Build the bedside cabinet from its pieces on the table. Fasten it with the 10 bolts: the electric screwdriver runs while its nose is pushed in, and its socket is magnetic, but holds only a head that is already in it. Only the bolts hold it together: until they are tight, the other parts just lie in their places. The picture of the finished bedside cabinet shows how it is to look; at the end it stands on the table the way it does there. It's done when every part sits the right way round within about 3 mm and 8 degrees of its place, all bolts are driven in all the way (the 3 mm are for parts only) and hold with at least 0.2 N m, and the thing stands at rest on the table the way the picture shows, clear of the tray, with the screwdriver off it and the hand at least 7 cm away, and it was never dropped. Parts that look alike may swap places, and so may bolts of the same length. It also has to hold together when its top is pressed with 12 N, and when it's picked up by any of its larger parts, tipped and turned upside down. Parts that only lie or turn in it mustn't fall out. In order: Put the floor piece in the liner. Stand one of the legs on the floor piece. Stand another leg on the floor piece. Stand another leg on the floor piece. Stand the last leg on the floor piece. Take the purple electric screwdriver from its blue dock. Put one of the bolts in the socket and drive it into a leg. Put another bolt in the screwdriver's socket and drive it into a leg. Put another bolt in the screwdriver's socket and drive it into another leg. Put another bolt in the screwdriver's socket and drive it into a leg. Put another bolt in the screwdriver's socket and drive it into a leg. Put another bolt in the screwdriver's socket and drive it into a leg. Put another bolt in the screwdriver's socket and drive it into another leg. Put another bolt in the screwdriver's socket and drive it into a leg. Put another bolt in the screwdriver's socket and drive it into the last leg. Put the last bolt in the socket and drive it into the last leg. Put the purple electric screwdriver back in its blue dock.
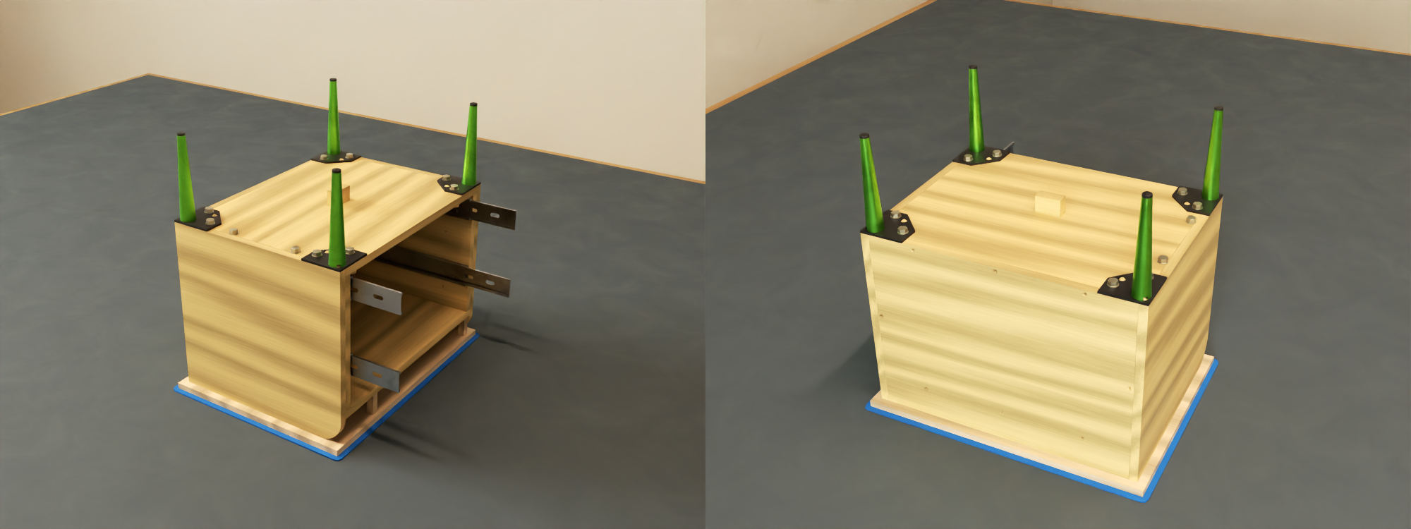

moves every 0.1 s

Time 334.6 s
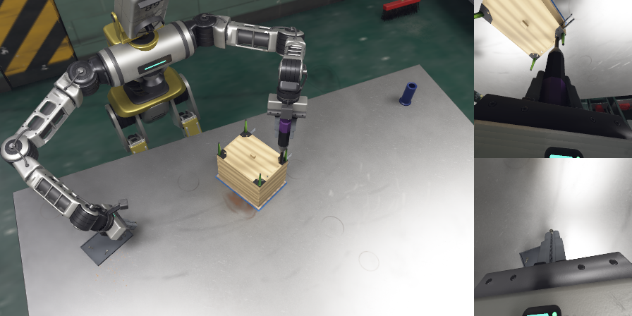C556 R418823409544584531563496422002e340765438 L535768454497595469599499488033e544748536

R528490516508502490500
R529489516508501490500e506503497
R528489516509501490500
R528488515508501490500 L500504500
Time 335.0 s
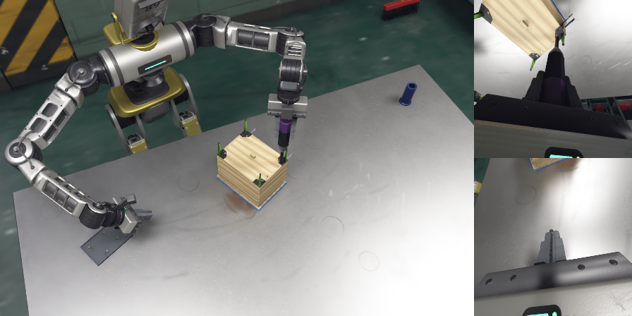C556 R431818416557572540561497421002e342767437 L535768454497595469599499488033e544748536

R529488515508502489500
R529488516508502489500
R529487516508502490500
R527488515508502490500
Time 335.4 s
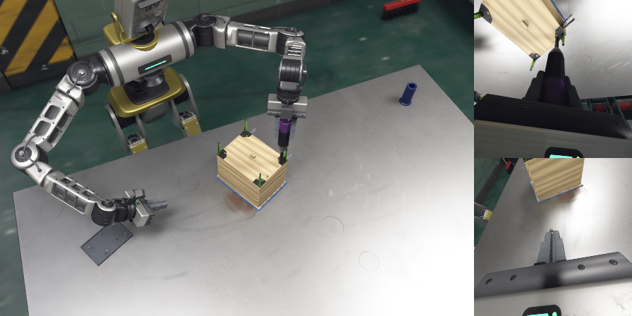C556 R444813423568556546558497419002e346770436 L535768454497595469599499488033e544748536

R526488515508501489500 L501505500
R526488514508501489500
R526488513508502490500
R524489513508502490500
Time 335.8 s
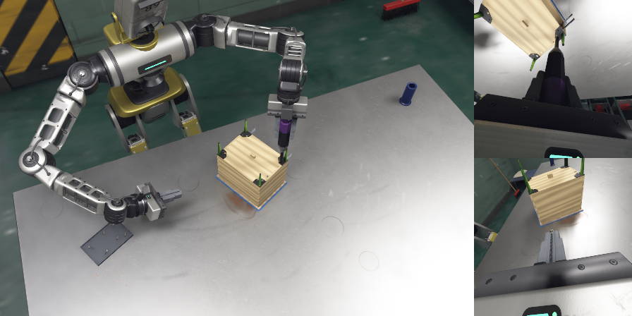C556 R455807430577538551556498417002e350776436 L535769454497595469599499488033e544748536

R523490513508501490500e510510500
R523489512508501490500
R523489512508502490500 L500505500
R523491512507502490500
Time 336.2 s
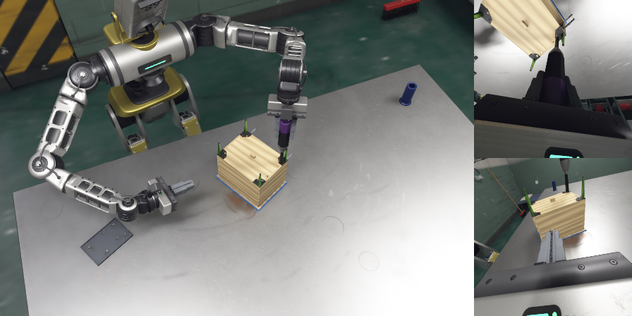C556 R465803435583520552554499416002e354781436 L535769454497595469599499488033e544748536

R523491512506501492500
R521493511505501494500
R519495511503501496500
R516497509
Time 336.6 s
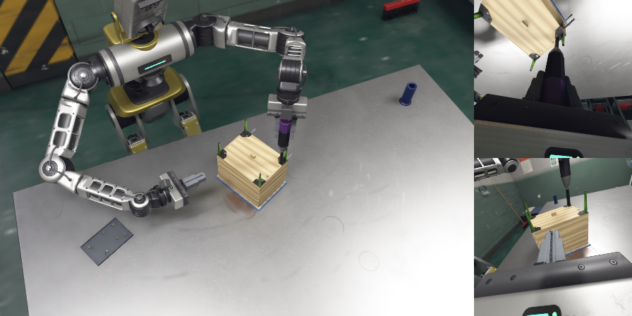C556 R474800440585509552553500415002e360786437 L535769454497595469599499488033e544748536

R514499507501500499500 L501505500
R509499505
R504500502
L500504500
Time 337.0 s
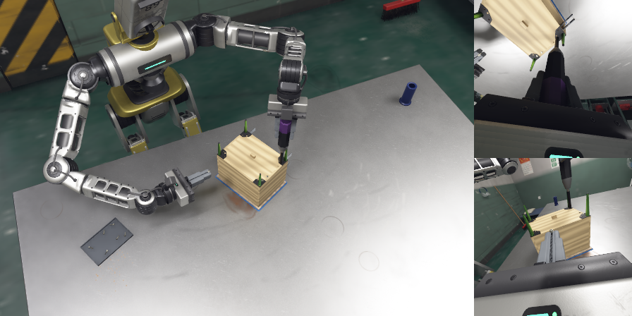C556 R478799442585508552553500415002e363788437 L535769455497595469599499488033e544748536

hold
hold
L500505500
hold
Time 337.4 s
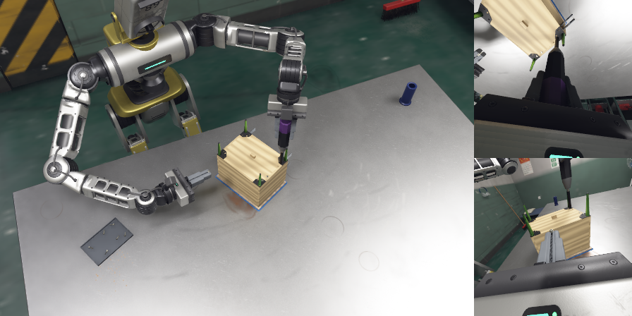C556 R477799442585508552553500415002e363788437 L535769455497595469599499488033e544748536

hold
R501500500
hold
hold
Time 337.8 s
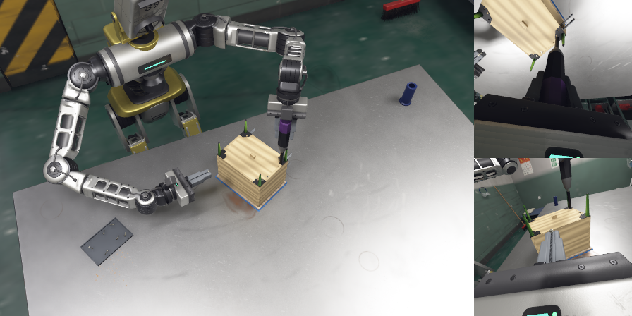C556 R478799442585509552552500415002e363788437 L535769455497595469599499488033e544748536

hold
hold
hold
hold
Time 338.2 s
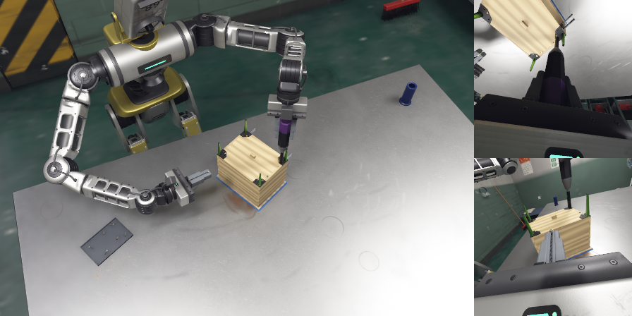C556 R478799442585509552553500415002e363788437 L535769455497595469599499488033e544748536

hold
Le499509497
Re499497499
Le500504499
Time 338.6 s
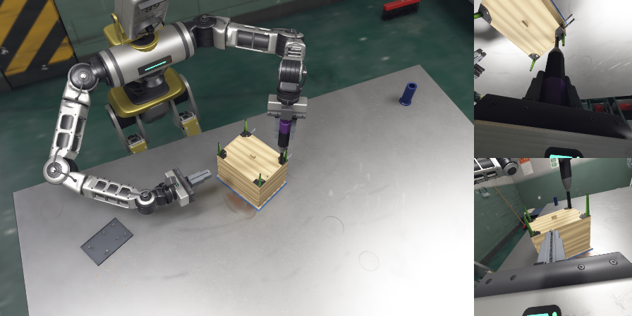C556 R478799442585508552552500415002e363788436 L535769454497595469599499488033e544750535

hold
L500503500
L500498500
L500495500
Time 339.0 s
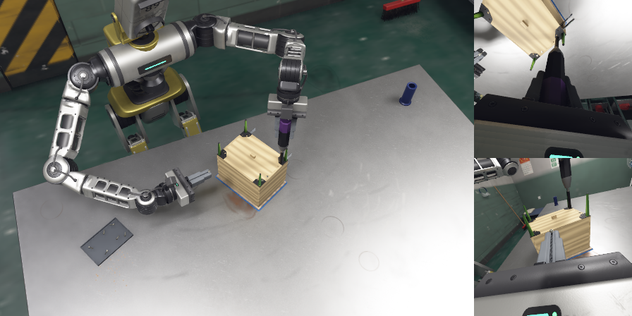C556 R478799442585508552552500415002e363787436 L535768454497595469599499488033e544750535

L500493500
L500485500
L499474501
L488473497
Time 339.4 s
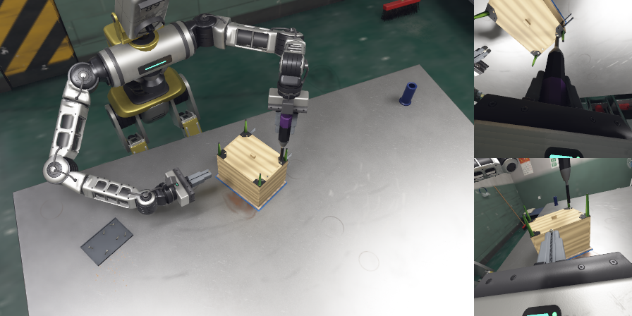C556 R478799442585509552553500415002e363787436 L535761454497595470599500488033e543747533

L472479492
L459486488e492485484
L454491487e490483484
L453494487
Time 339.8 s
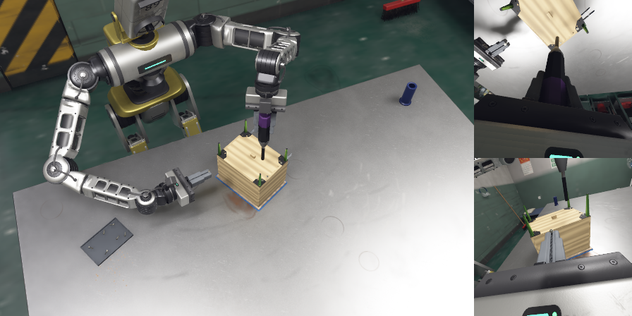C556 R478800442585509552553500415002e363787437 L517756449497595470599499488033e539741526

L453495486
L452493486
L452493487e482489476
L453494487
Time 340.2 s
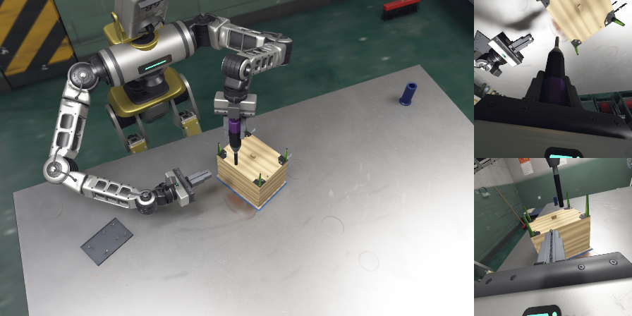C556 R478799442585508552553500415002e363787437 L495753443497595470599499488033e532737515

L454494487
L459495488
L466495490
L478497494
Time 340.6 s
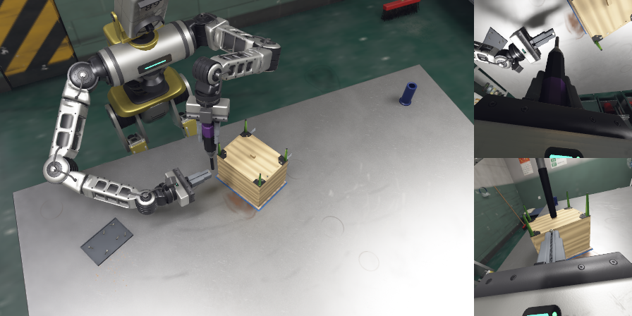C556 R478799442585508552553500415002e363787437 L479752438497595470599499488033e522733505

L489498497
R500500500 L496499499
hold
L500499501
hold
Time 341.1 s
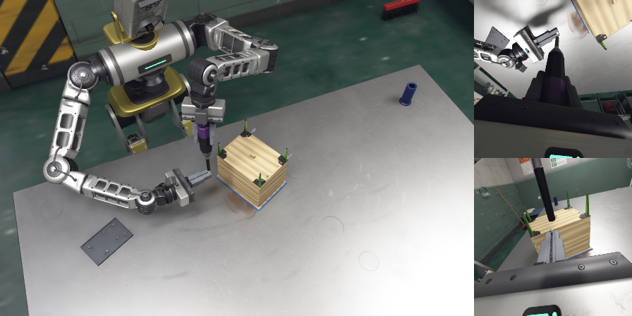C556 R478799442585509552553500415002e363787437 L477752437497595469599499488033e520733503

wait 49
R500500500500500500508
R501496498
R501491496
R501490496
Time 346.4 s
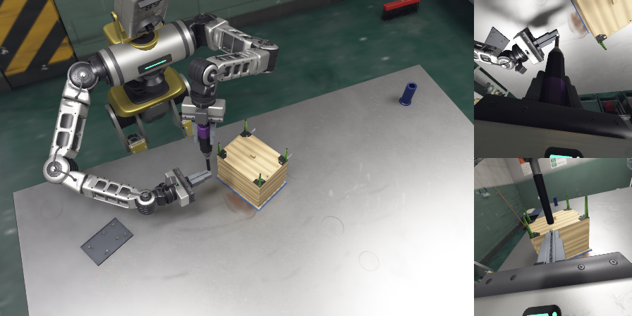C556 R478798441585508552553500415002e364786436 L477752437497595469599499488033e520733503

R501493497
R500494499
R500495500
R500496500
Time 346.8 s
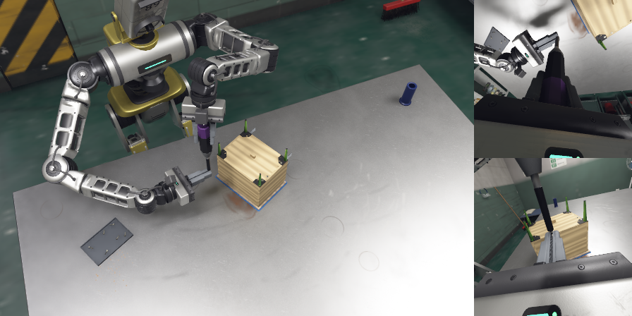C556 R478795440585509552553500415002e364785435 L477752437497595469599499488033e520733503

R500495500
R500494500
R500493500
R500493501502500497500
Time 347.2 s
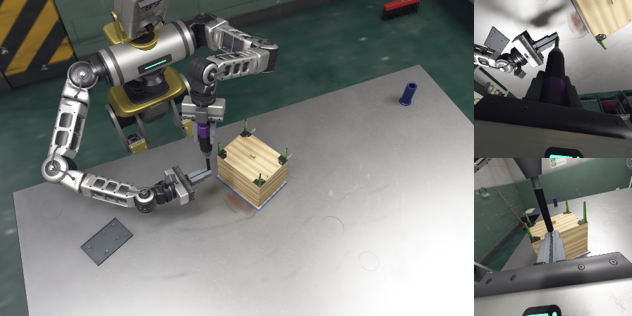C556 R478794440585509552552501415003e364784435 L477751438497595469599499488033e520732503

R500493501503500494500
R500494501503500493500
R501495500503500495500
hold
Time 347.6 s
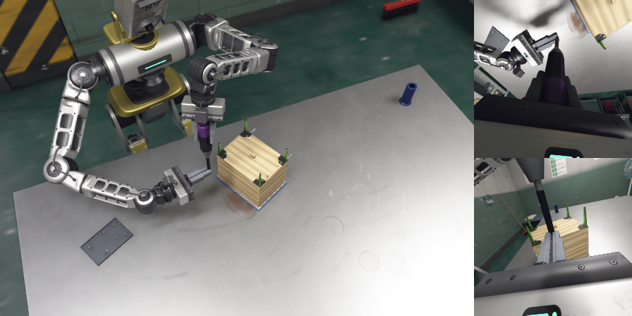C556 R478792440585501552552500415003e364787437 L477751438497595469599499488033e520732503

hold
hold
hold
R500500501
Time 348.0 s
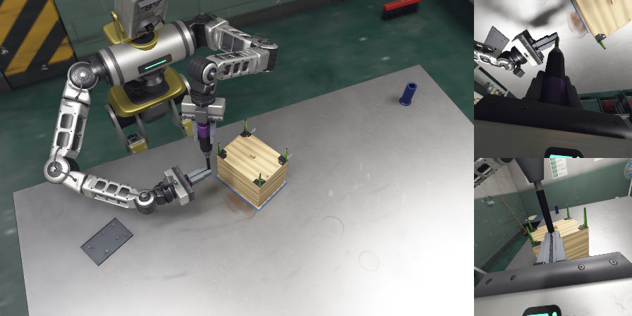C556 R478792441585501552552500415003e364787437 L477751438497595469599499488033e520732503

R500503500500500499508
R500504500
hold
hold
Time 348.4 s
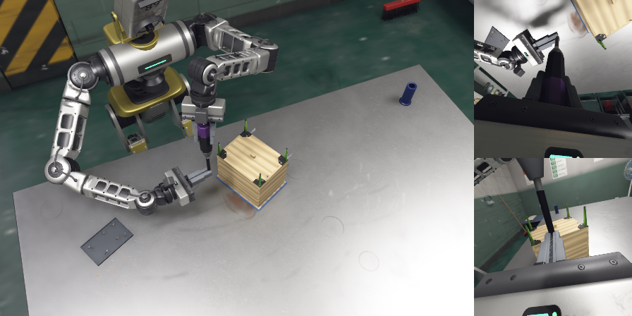C556 R478793441585501552552500415002e364788437 L477752438497595469599499488033e520733503

hold
R500499500501500499508
hold
hold
R500499500500500500500
